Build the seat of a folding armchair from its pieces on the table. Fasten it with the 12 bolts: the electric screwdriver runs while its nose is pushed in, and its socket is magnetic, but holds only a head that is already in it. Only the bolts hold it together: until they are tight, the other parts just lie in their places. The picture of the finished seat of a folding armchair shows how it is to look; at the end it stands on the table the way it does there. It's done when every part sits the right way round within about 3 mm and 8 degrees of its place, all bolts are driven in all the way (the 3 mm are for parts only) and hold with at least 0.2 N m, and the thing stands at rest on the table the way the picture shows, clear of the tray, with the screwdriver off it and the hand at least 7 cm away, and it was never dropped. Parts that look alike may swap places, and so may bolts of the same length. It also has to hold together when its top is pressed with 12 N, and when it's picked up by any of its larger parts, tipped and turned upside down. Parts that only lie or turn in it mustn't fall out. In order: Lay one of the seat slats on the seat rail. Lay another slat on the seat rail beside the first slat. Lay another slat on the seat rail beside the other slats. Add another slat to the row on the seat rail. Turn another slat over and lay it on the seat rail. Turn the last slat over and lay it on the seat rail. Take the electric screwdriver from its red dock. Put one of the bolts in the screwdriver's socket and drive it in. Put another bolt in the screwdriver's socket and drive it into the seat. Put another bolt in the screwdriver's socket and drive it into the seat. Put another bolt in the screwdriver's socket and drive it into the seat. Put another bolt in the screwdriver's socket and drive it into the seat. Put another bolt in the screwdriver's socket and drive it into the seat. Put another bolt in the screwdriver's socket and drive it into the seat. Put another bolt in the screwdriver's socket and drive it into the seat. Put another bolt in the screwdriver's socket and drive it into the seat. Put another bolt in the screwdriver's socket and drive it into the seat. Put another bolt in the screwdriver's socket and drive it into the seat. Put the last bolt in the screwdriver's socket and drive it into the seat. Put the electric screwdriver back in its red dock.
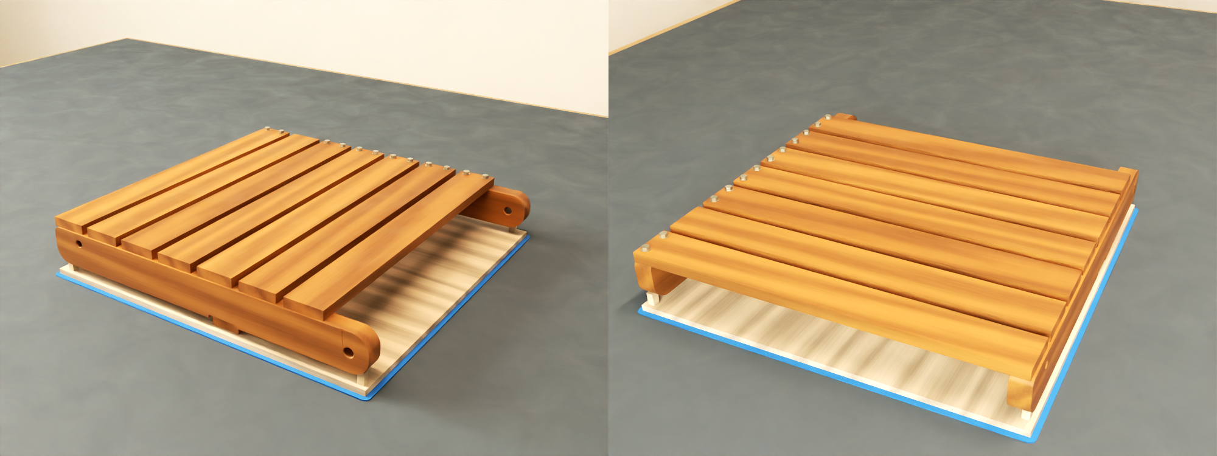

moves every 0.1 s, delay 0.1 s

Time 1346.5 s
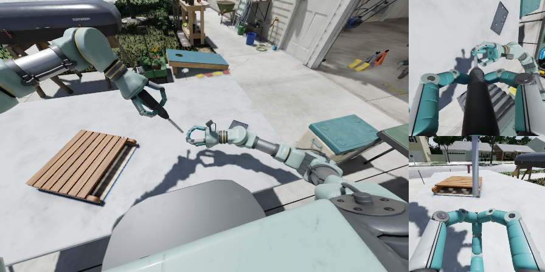C551 R480621348401513509514550586000t500493633i507504633m494504632e597607303 L457579347554584497576452544028t500522632i518488632m480490632e389537290 E485550

hold
hold
Lm521513484
hold
Lt500483489
hold
Li478513481
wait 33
Lm521513485
hold
hold
hold
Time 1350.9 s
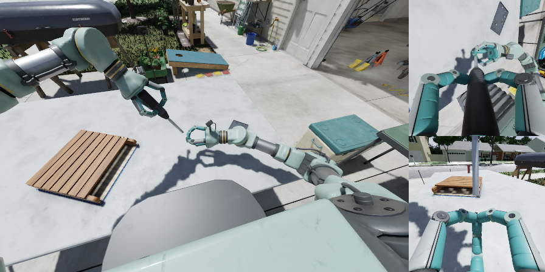C551 R480621348401513509514550586000t500493633i507504633m494504632e597607303 L457579347554584497576452544028t500522632i517488632m480490632e389537290 E485550

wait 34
Lm520513485
hold
hold
hold
hold
hold
hold
hold
hold
hold
hold
hold
hold
hold
hold
hold
hold
hold
hold
hold
hold
L501499499
L503501500499500501500
L506503501498500502500
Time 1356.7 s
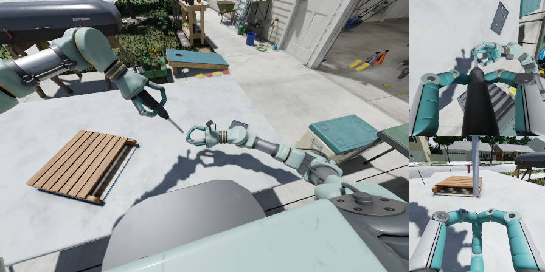C551 R480621348401513509514550586000t500493633i507504633m494504632e597607303 L458580347554584497576452544028t500522632i517488632m480490632e389537290 E485550

L507505501
L506506500
L503506499
L502505500
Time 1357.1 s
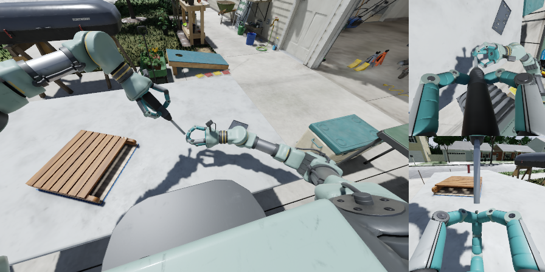C551 R480621348401513509514550586000t500493633i507504633m494504632e597607303 L460582348553585495577455545028t500522632i517488632m480490632e391538292 E485550

L501503499
L502502498500500501500
L502500498
L502499498500500501500
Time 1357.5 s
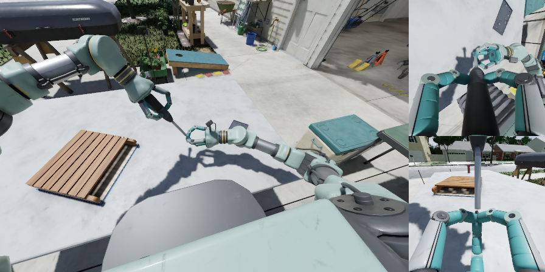C551 R480621348401513509514550586000t500493633i507504633m494504632e597607303 L461584348552585495577455545028t500522632i517488632m480490632e392539292 E485550

L503498498500500501500
L503497498
L503496498500500502500
L503496498
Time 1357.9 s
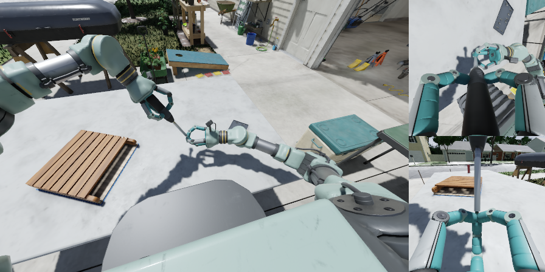C551 R480621348401513509514550586000t500493633i507504633m494504632e597607303 L462584348551586495578456545028t500522632i517488632m480490632e393539293 E485550

L505496498501500503500
L506496498501500505500
L509494498501500507500i478514481
L512493498501500509500
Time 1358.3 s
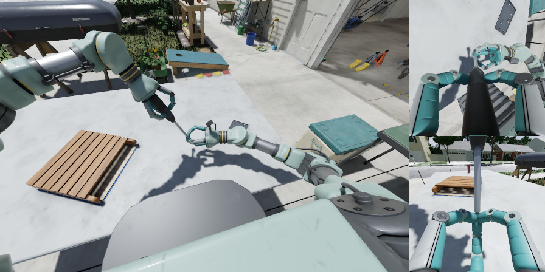C551 R480621348401513509514550586000t500493633i507504633m494504632e597607303 L464584348547588495580460545028t500522632i517488632m480490632e395537294 E485550

L514492497501500511500
L516491496501500513500m521512486
R500498498 L517492496501500513500
L517493497502500513500
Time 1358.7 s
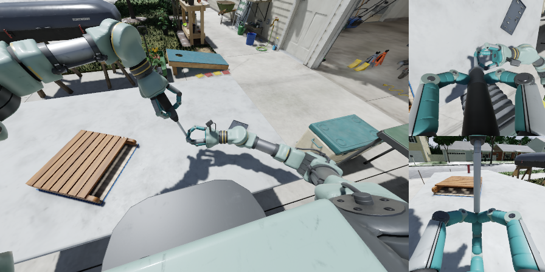C551 R480621348401513509514550586000t500493633i507504633m494504632e597607303 L469582347533594496585472544028t500522633i517488632m480490633e402530297 E485550

L515495497502500512500
L513496497501500510500m520512486
L509497497501500508500i479513481
L505497498501500505500
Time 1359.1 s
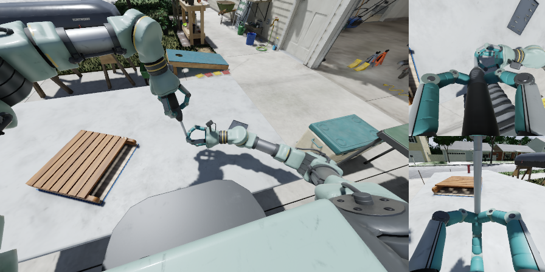C551 R480621347401513509514550586000t500493633i507504633m494504632e597607303 L474581347518598498588485544028t500522633i517488632m480490633e411523300 E485550

hold
hold
hold
hold
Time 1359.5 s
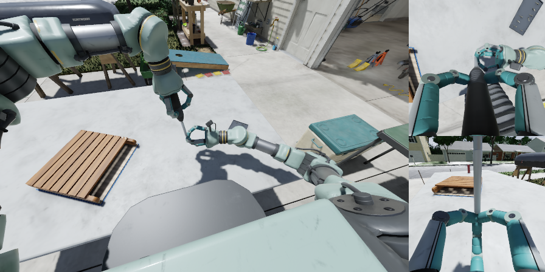C551 R480621347401513509514550586000t500493633i507504633m494504632e597607303 L475580347515599498589487544028t500522632i517488632m480490633e414521301 E485550

hold
hold
Li479514481
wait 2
L501499502497498502500
L503500507493496504500
L508499509492493507500
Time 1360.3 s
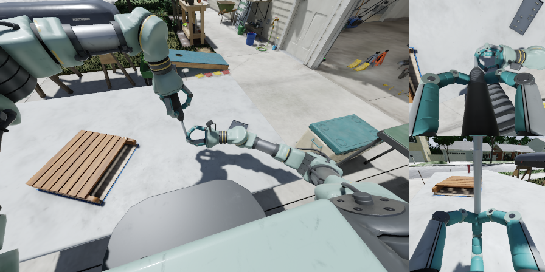C551 R480621348401513509514550586000t500493633i507504633m494504632e597607303 L475581347515599497589488545028t500522632i517488632m480490633e415521301 E485550

L513499507493491510500
L517497500498489513500
L518497493503488514500
L514496485510488512500
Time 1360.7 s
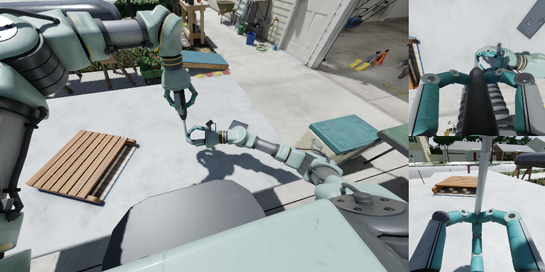C551 R480621347401513509514550586000t500493633i507504633m494504632e597607303 L480581350504599489584503555028t500522632i517488632m480490633e430519304 E485550

L508497480514488507500
R498499499 L498497479515488499500
L488498482513487491500
L481498490507487486500
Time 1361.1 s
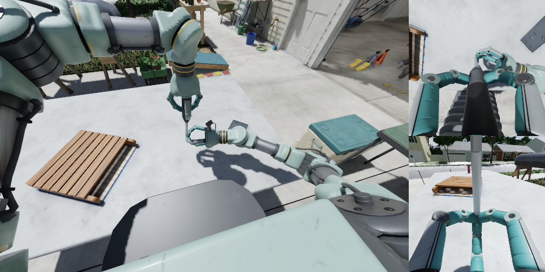C551 R480620348401513509514550586000t500493633i507504633m494504632e596607303 L483581345494600504573502568028t500522633i517488632m480490633e429515303 E485550

L479498499500487484500
L483497509493488487500
L489497515487488492500
L499497518485488499500
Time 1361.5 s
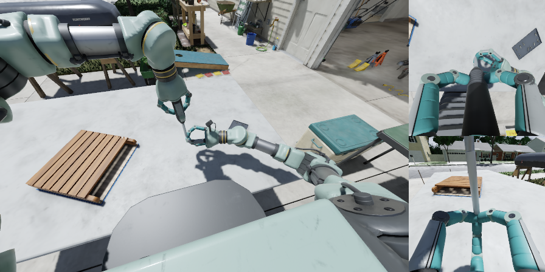C551 R480621348401513509514549586000t500493633i507504633m494504632e597608304 L477581344511599507559487579028t500522633i517488632m480490633e413520300 E485550

L509498517486487506500
L517497509492487512500
L520497500499487516500
L518497490507488514500
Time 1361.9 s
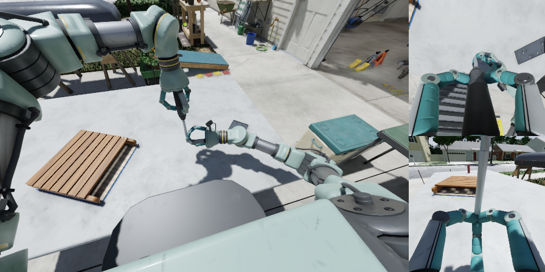C551 R480621348401513509514550586000t500493633i507504633m494504632e597607303 L479581350507599491545505589028t500522633i517488632m480490633e426520304 E485550

L512497483513488510500i479513482
Rt500505496i494496495m504497497 L501497481515488502500
L492497481514487495500
Rt500504497i494497496m503498498 L484498487510487488500
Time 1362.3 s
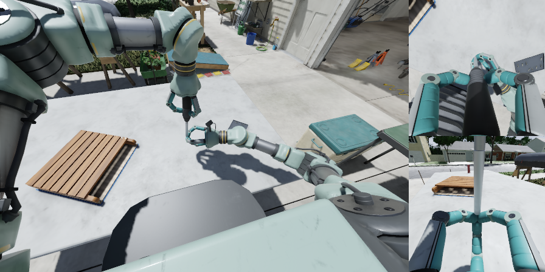C551 R480621347401513509514550586000t500493633i507504633m494504632e596607303 L484581347493600501532501595028t500522633i517488632m480490633e430515303 E485550

Rt500505497 L480498494504487485500t500484489
L484497504496487488500
L493496512490487494500
L503496511490488501500
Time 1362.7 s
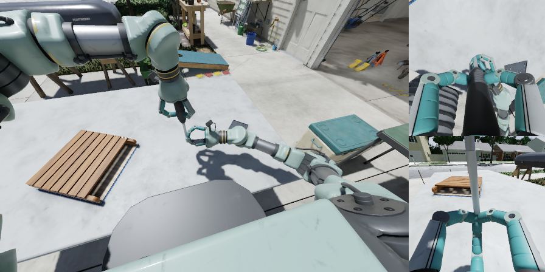C551 R480621348401513509514549586000t500493633i507504633m494504632e597608304 L478581344507599510511489599028t500522633i517488632m480490633e415519300 E485550

L509497505495489505500
L508496498499492505500m519512486
L503494496
L499493497501499501500
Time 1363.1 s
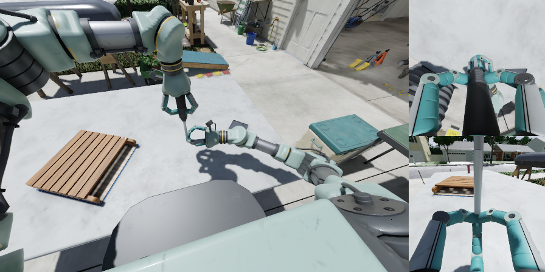C551 R480621347401513509514550586000t500493633i507504633m494504632e596607303 L480580347503600502497498600028t500522633i517488632m480490633e422518302 E485550

Ri494496496 L498494498
R499498499 L499495499
hold
hold
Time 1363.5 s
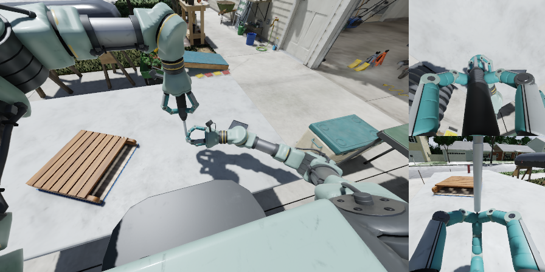C551 R480621348401513509514550586000t500493633i507504633m494504632e596607303 L480579347502600503496497600028t500522633i517488632m480490633e423517302 E485550

hold
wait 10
Li480513483
hold
hold
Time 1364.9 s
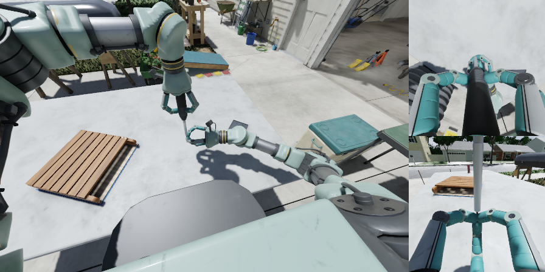C551 R480620348401513509514550586000t500493633i507504633m494504632e596607303 L480579347502600503496497600028t500522633i517488632m480490633e423517302 E485550

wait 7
Rt500503497i496497496
Rt500501499i498499499m501499499
Rt500499500i501500500m499500500
R499499498t500498500i502501500m498501500
Rt500494500i505503500m495503500
Rt500495499i504502499m497502500
Rm497501501
hold
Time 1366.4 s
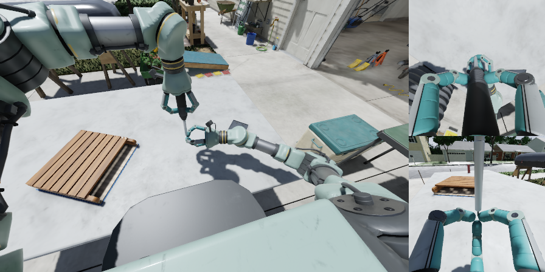C551 R480621347401513509514550586008t500488633i511506633m490506632e596607303 L480579347502600503496497600028t500522633i517488632m480490633e423517302 E485550

hold
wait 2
L499497498
Ri499500500 L499495498
L499492498
